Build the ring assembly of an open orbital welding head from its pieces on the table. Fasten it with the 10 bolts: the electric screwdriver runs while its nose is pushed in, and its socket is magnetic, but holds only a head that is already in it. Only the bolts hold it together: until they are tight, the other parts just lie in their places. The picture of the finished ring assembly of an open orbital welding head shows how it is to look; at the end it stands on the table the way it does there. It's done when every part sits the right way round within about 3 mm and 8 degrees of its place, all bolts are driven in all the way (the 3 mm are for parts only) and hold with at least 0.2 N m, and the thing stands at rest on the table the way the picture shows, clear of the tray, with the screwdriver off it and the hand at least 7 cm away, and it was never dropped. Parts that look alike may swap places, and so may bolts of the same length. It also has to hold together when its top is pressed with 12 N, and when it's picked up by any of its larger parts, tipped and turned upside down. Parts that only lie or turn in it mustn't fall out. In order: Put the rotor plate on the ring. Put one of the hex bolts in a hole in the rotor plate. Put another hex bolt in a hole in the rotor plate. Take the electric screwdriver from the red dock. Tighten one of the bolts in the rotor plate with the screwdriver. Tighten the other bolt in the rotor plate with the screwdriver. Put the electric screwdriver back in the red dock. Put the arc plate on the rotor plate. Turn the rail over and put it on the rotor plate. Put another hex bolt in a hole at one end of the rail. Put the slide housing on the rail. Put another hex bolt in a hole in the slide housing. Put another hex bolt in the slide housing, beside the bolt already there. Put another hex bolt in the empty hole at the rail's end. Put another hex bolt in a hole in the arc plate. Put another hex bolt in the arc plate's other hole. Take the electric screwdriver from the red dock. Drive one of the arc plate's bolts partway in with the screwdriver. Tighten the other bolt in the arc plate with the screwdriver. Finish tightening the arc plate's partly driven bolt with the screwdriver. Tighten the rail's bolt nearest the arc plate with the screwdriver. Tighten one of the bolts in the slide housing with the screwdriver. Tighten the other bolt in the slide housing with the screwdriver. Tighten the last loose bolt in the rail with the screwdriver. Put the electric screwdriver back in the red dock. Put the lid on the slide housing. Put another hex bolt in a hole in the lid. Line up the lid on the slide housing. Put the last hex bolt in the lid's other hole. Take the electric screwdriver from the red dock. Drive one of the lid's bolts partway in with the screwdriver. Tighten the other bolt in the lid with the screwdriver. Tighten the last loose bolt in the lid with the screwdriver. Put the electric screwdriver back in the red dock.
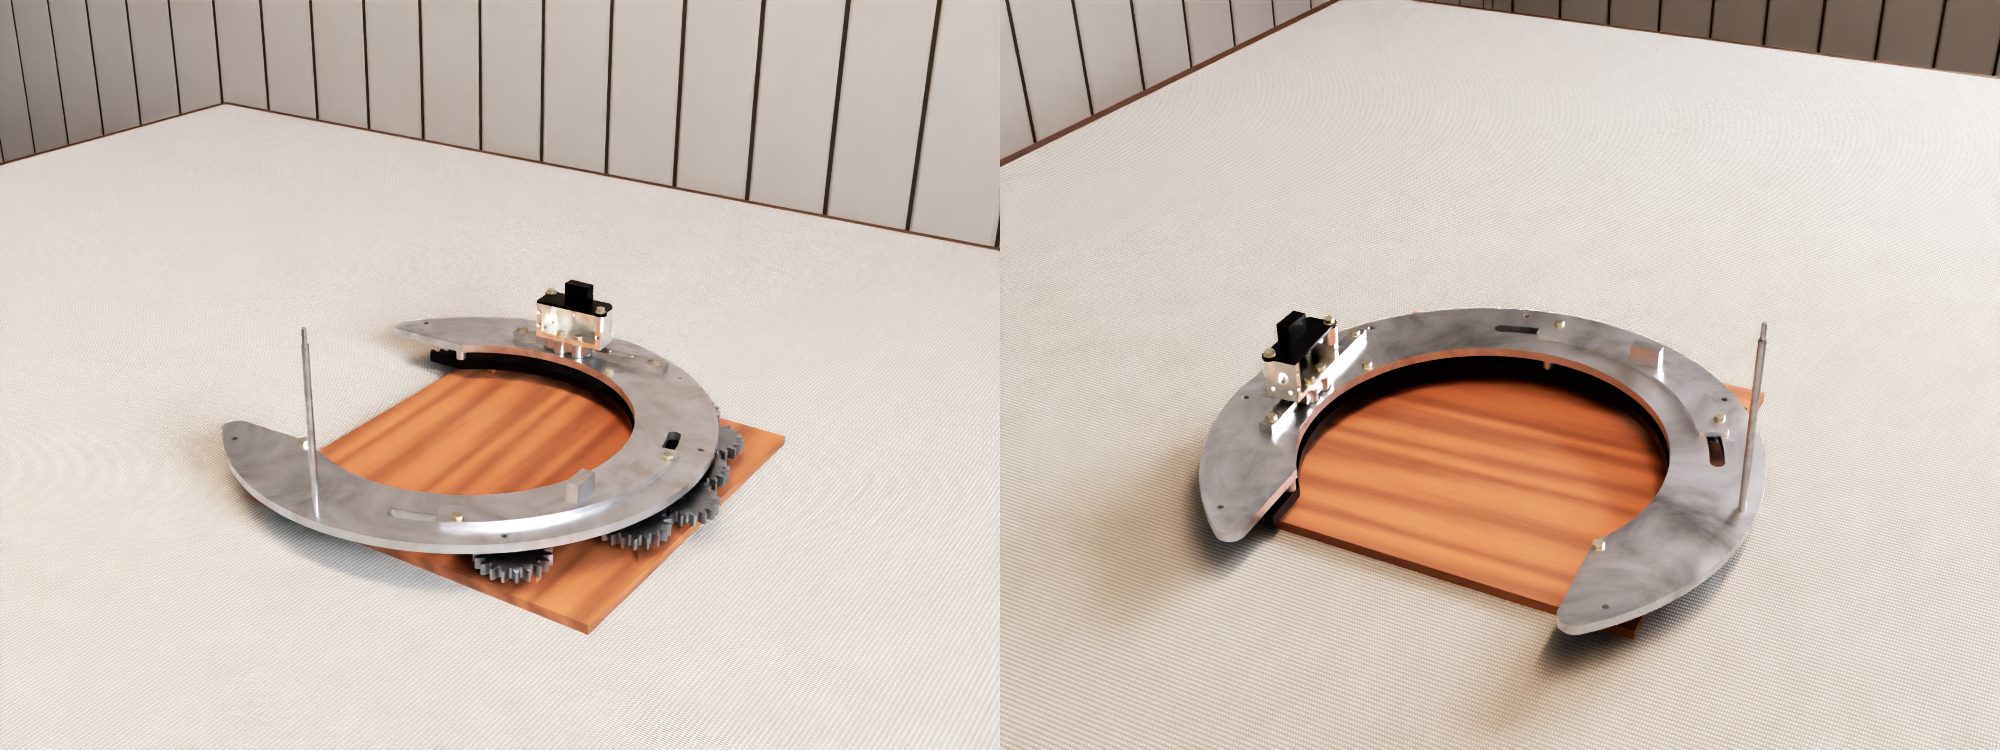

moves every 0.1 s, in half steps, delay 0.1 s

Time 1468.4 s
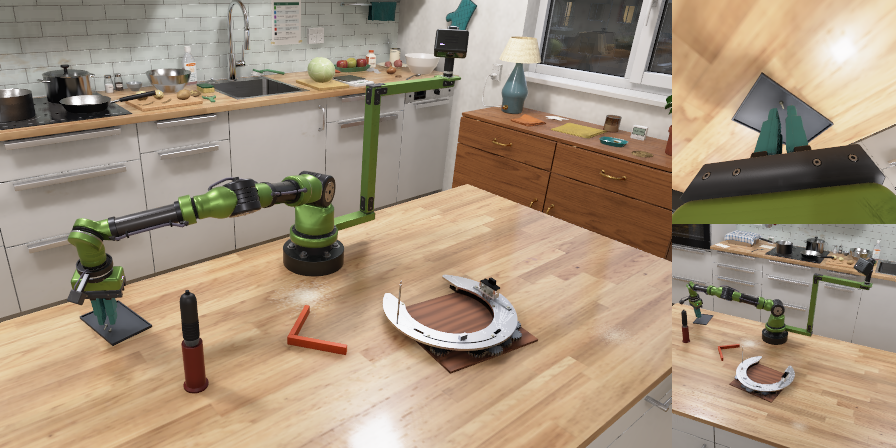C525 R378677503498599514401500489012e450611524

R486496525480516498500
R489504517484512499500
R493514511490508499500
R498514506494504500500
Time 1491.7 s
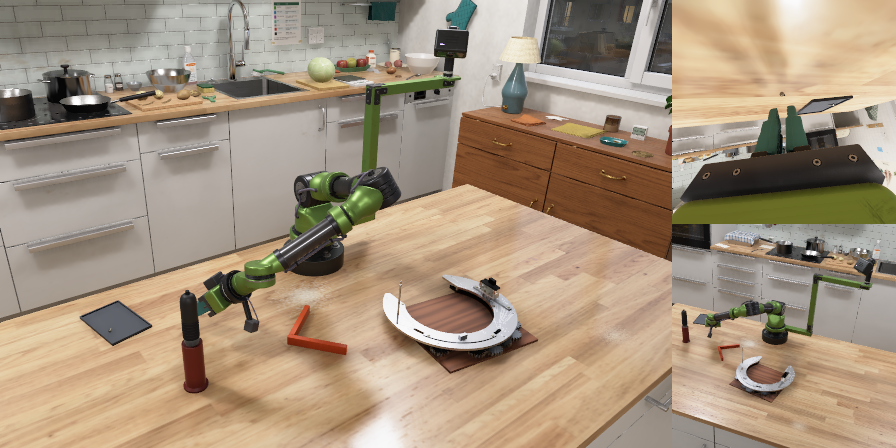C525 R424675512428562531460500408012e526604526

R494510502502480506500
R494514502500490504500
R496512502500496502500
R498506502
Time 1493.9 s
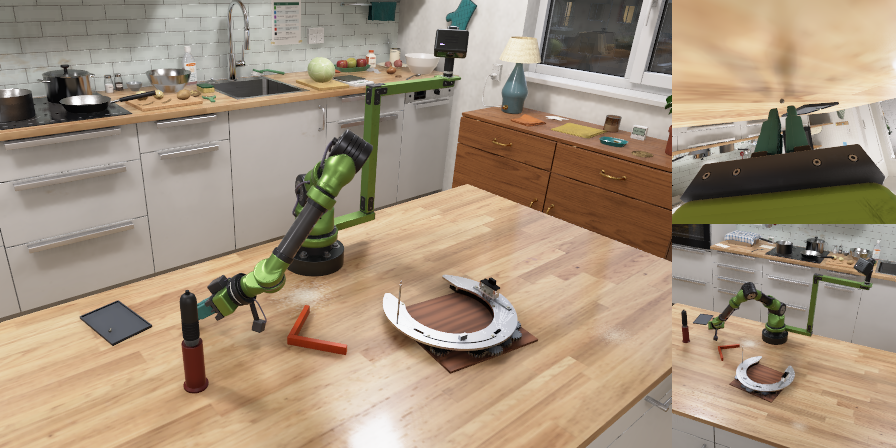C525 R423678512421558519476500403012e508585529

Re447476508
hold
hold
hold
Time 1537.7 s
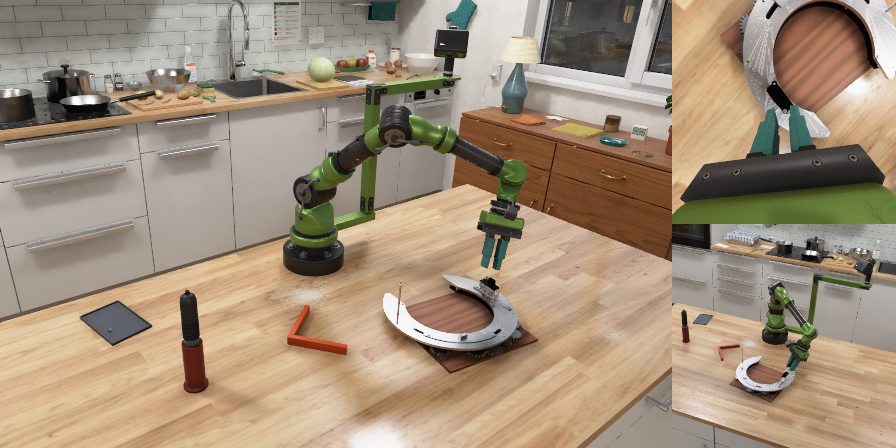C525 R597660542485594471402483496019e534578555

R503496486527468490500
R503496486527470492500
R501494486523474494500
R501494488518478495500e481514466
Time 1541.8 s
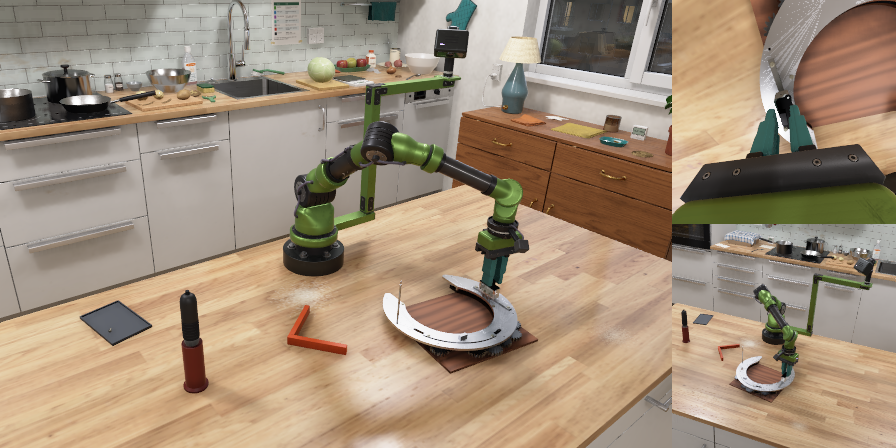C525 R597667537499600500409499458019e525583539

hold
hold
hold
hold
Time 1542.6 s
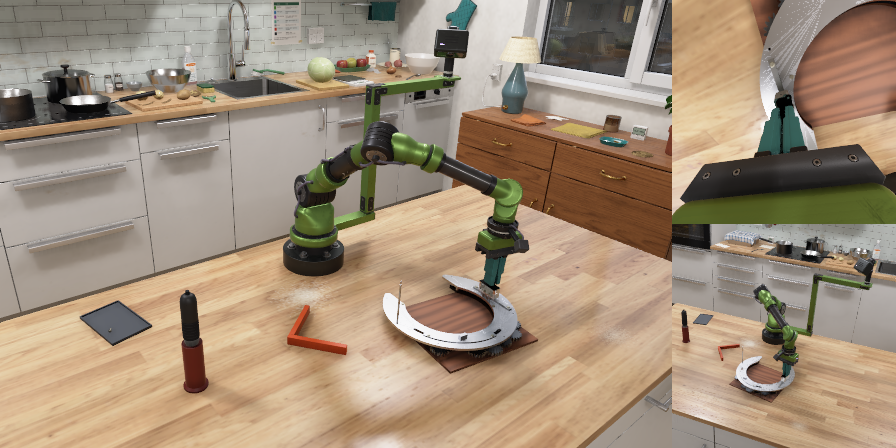C525 R597667537499600500409499458007e525583539

hold
hold
hold
hold
R500498500
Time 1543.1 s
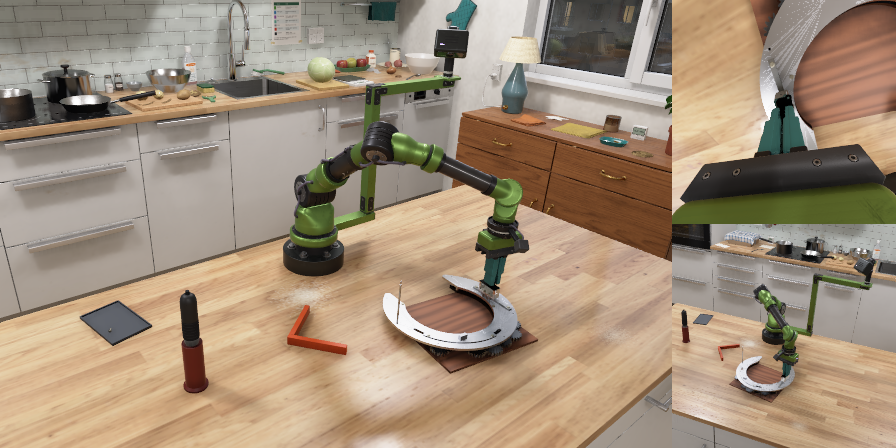C525 R597667537499600500409499458007e525583539

R500496500
R500494500
R500492500
R500494500
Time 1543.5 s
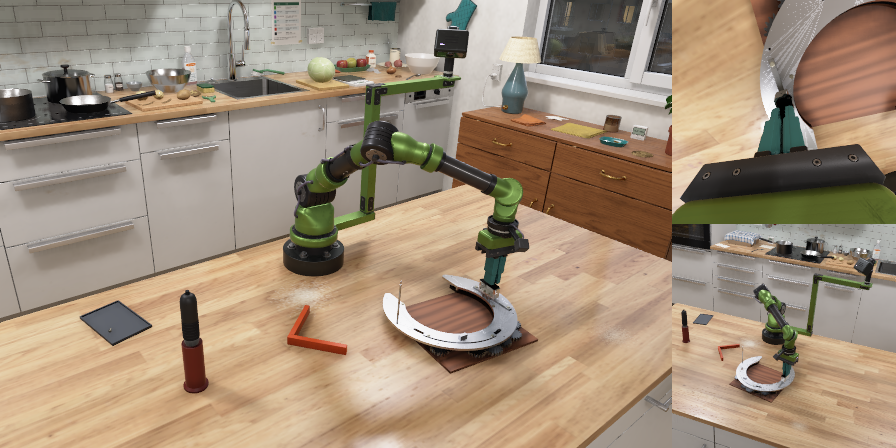C525 R597666537499600500409499458007e524583539

R500496500
R502498500500494500500
R504498500500488500500
R502500502500490500500
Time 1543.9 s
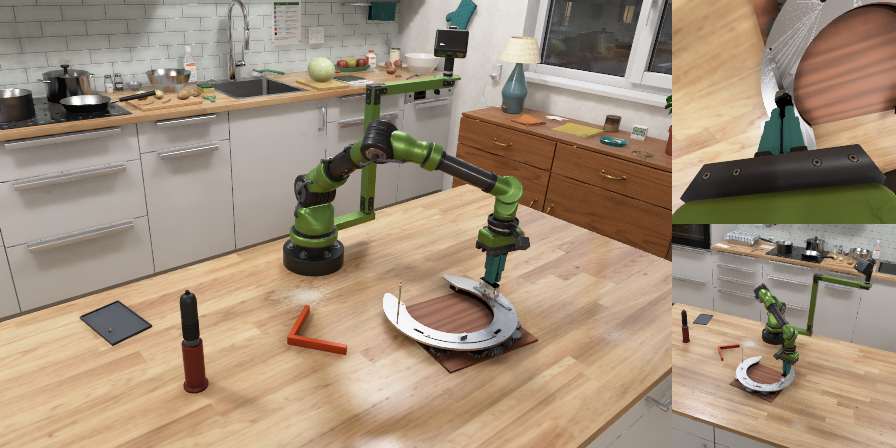C525 R598665537499600500410499456007e524583540

hold
hold
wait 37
R500502500
R500504500
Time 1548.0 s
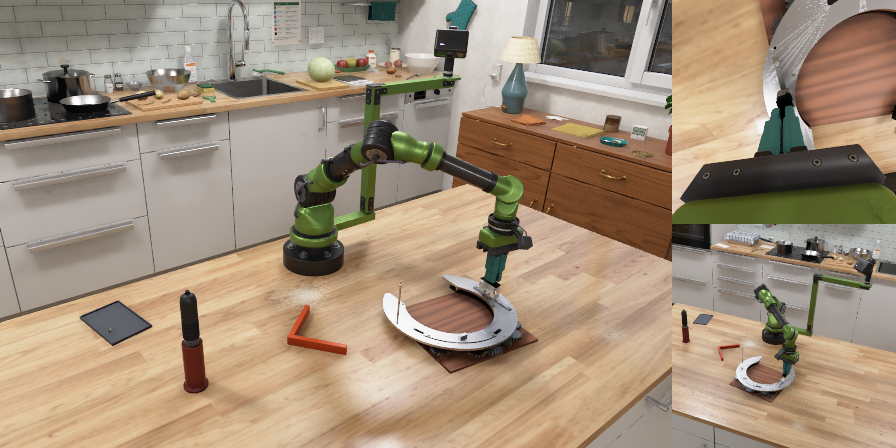C525 R598665537499600500412499453007e525583540

R500504500
R500504500
R500504500
R500504500
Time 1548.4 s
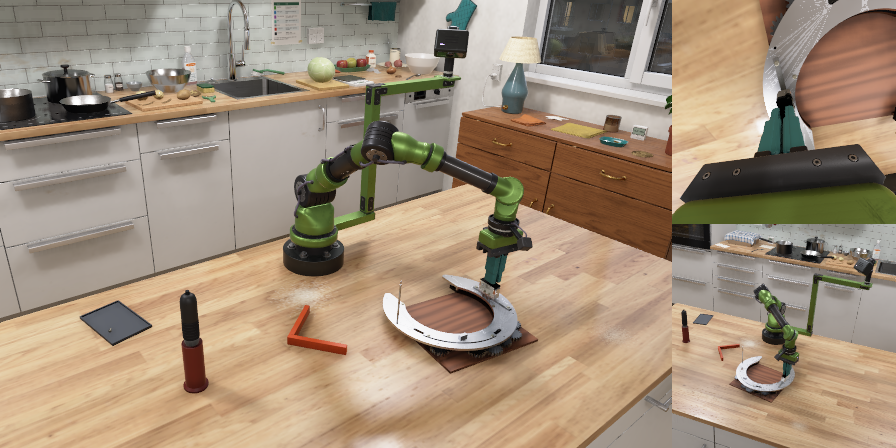C525 R598666537499600500412499453007e525583539

R500504500
R500504500
hold
hold
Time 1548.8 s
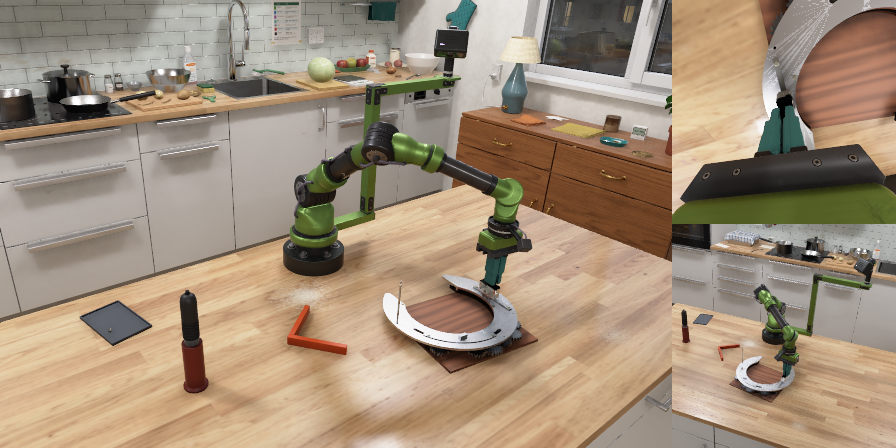C525 R598667537499600500412499453007e525583539

hold
hold
hold
hold
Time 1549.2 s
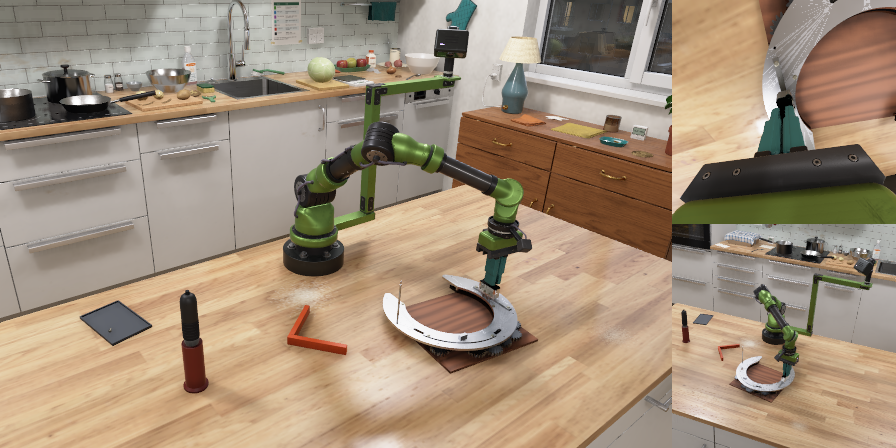C525 R598667537499600500412499453007e525583539

hold
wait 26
R500500500500500500514
R500500500500500500508
hold
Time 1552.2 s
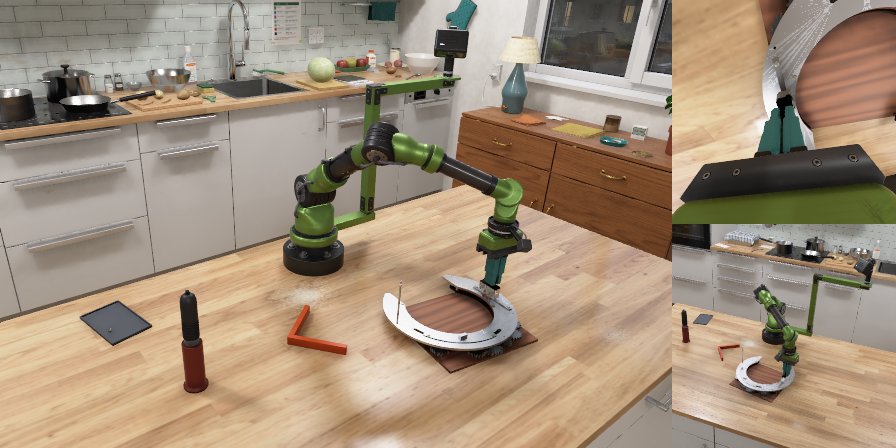C525 R598667537499600500412499453007e525583539

hold
hold
hold
hold
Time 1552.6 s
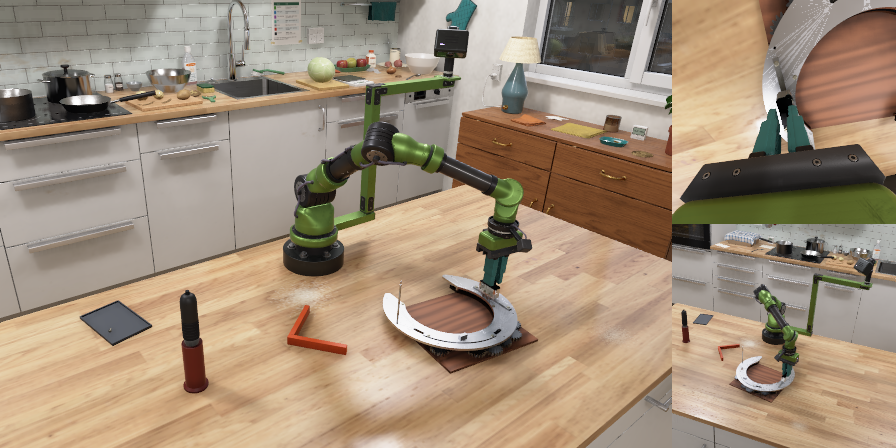C525 R598667537499600500412499453015e525583539

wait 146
R498492500
R498478500
R492460497498510500500
R480446496498526500497
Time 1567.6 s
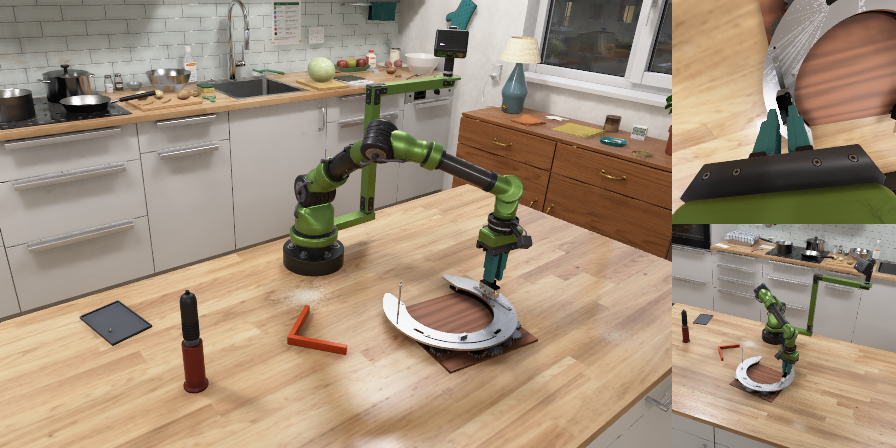C525 R597663537499600500411499454015e524582540

R472442496498538498507
R466444493498546500500
R459450489498550500500
R447458482498550500500
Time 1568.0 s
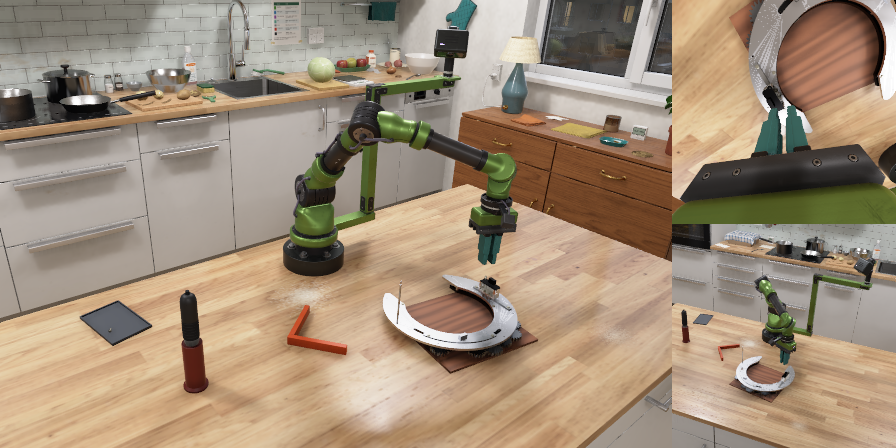C525 R591651535499600498402499483012e517574544

R438466475498548502500e448466518
R430476469498546502500
R425482464498542502500
R421486462498540502500
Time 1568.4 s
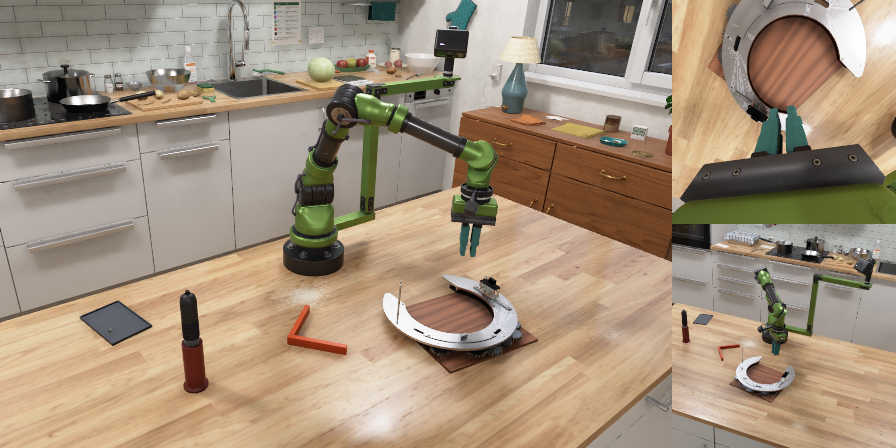C525 R576644529499600497402499519012e506566549

R417490461498538502500
R415492459498536502500
R415494455498534502500
R417496453498532502500
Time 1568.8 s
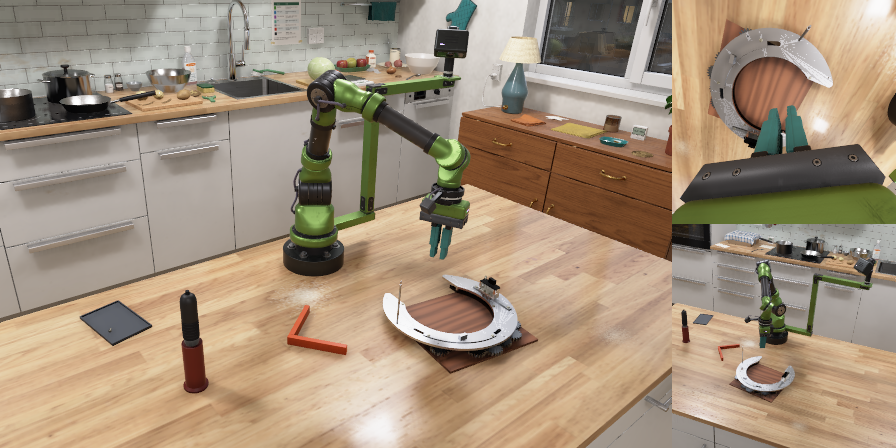C525 R558642520497600496412499547012e496560558

R417498453498530502500
R417498455498530502500
R413500459500530502500
R411502459500530502500
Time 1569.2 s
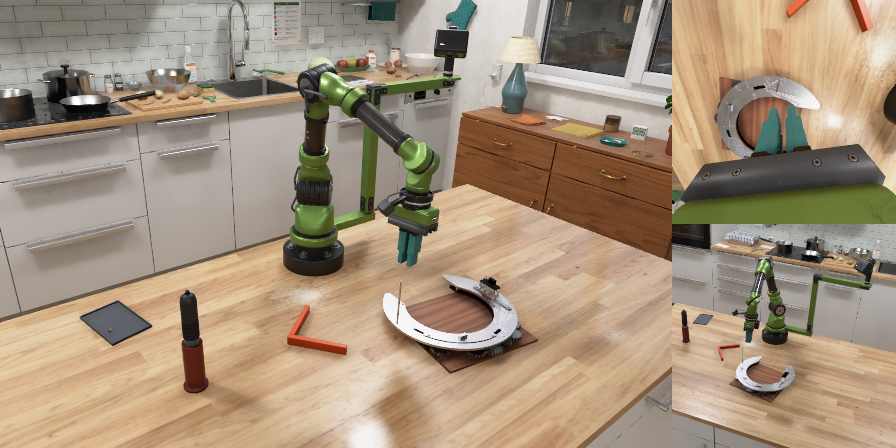C525 R539641511495600495425499567012e490557564

R411500461498530502500
R408500465498530502500e494494520
R406500471498530502500
R408500473498530502500
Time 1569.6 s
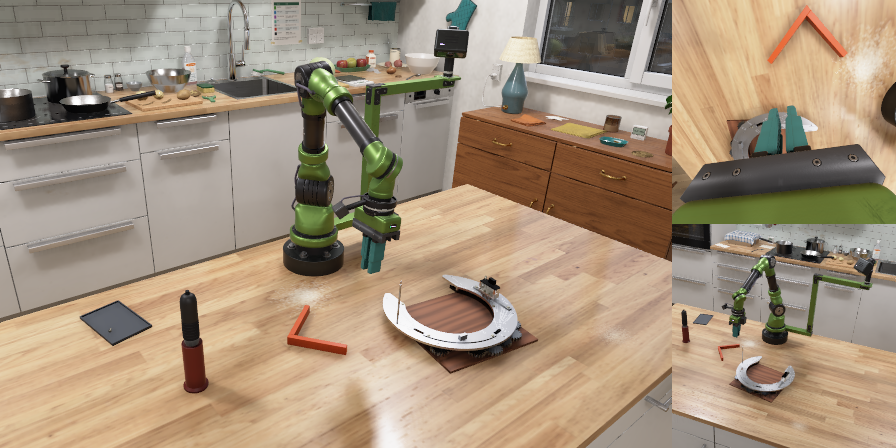C525 R518641503493600496443499582012e487556568

R408500475500530502500e496498504
R408500477500530504500
R407500481500530504500
R401502484500530502500e496500498
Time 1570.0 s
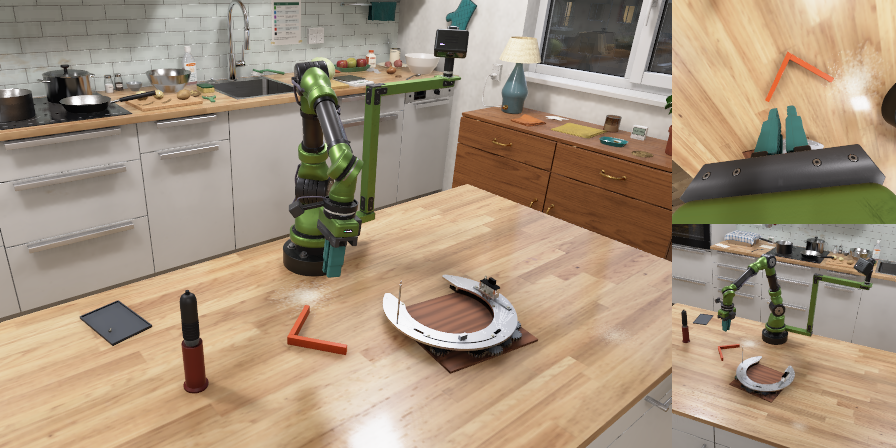C525 R498641498491600497464499593012e486555569

R403502488498530502500
R406498491498528504500
R406498495500530502500
R406498501500530502500e493504489
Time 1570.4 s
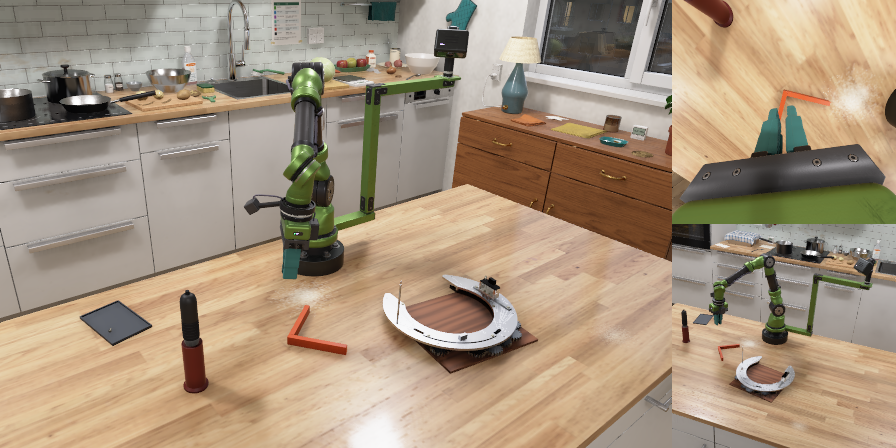C525 R476641495489599499486500599012e484555569

R406498503500528502500
R406498503500526502500e493506485
R401500508500528504500
R405500511500528504500
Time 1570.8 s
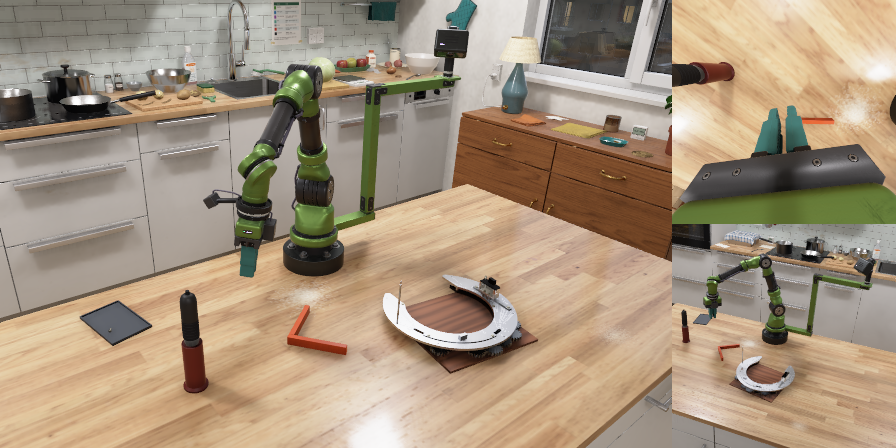C525 R455641496488599502508499600012e482556566

R405502513500528502500e488510477
R407502515500528502500
R409502513502528502500e487514467
R405504511502530502500
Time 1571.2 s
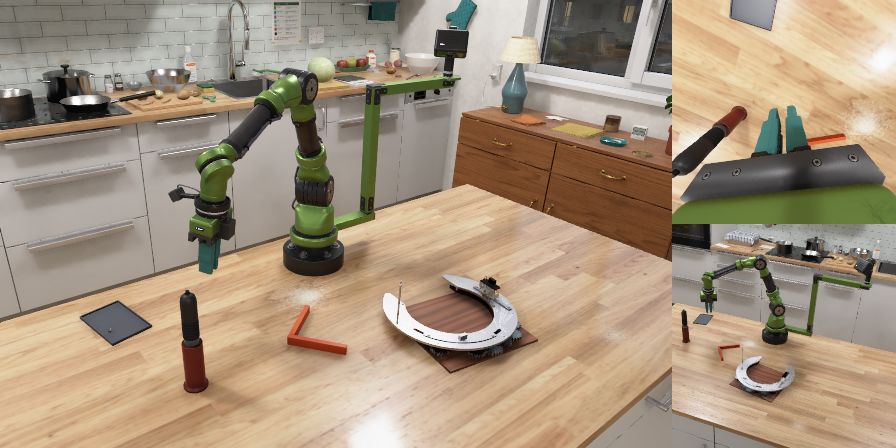C525 R434641500487599505529499596012e479558561

R407508507500530504500e481526454
R407514511500532504500e482530448
R409518511500532502500e476536446
R409522513502534502500e470546442
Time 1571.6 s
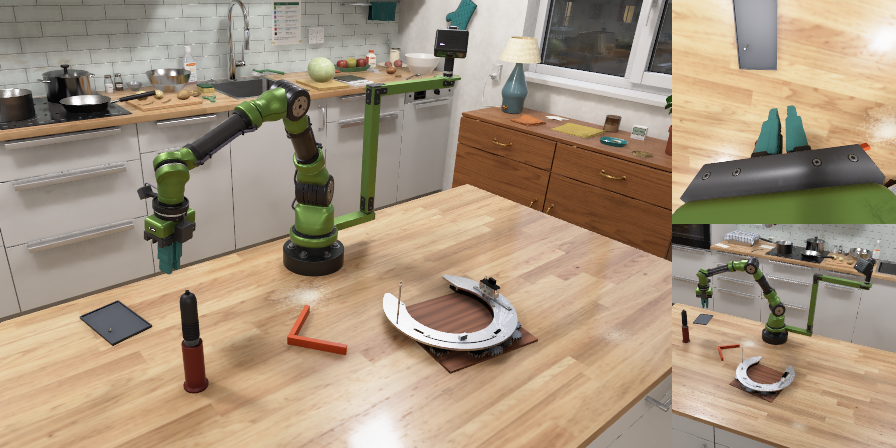C525 R413644502487599509551499586012e474564551

R413528509502536502500e471558436
R417536504502538502500e467570433
R424544500502540504500e463578437
R434554499502542504500e460582447
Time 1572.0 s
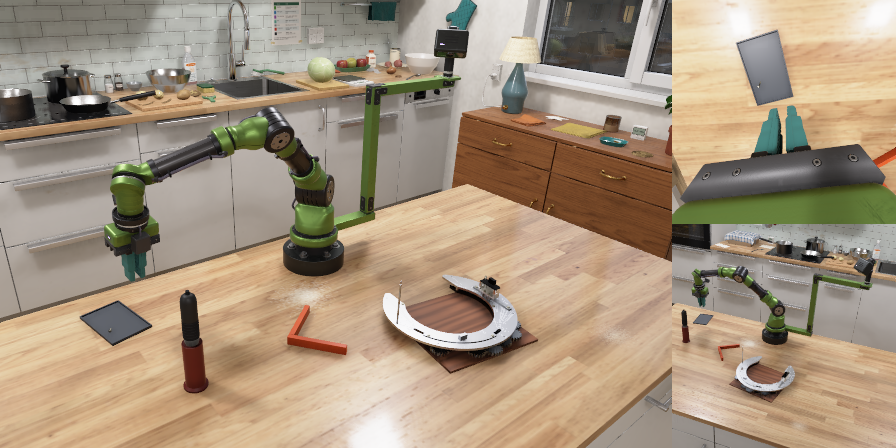C525 R394651504489598514574499568012e467577537

R448562498500544502500e462586453
R458568497500544502500e465586461
R468566496502538502500e468582471
R476562496502534502500
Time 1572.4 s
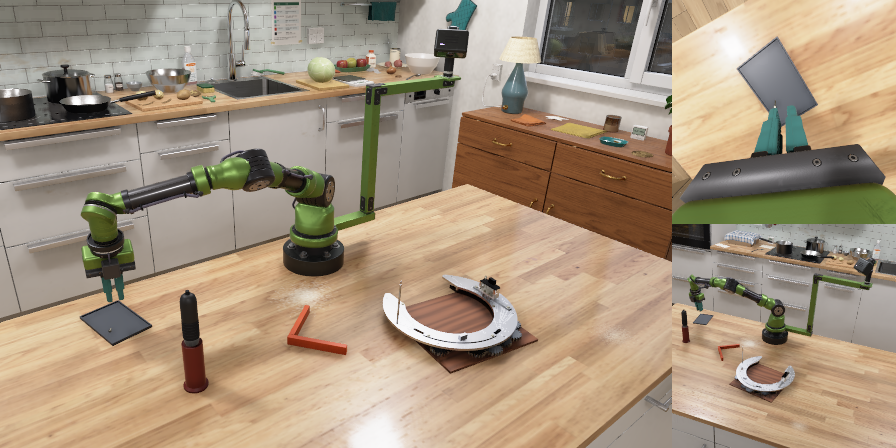C525 R383665504493598518592499540012e458596526

R482554497500528502500e475556490
R486546497500520500500
R490536499500512500500e486538495
R494524500
